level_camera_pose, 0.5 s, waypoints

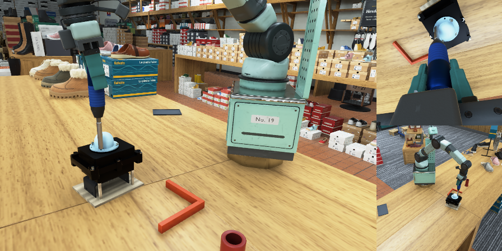R -196 102 579, 17 98 10, -49 0 87, 34. Camera 389, 1 32 95, 100 -4 0
R451525395517598510451500587034

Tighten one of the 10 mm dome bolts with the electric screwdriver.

R451526395517598510451500587024
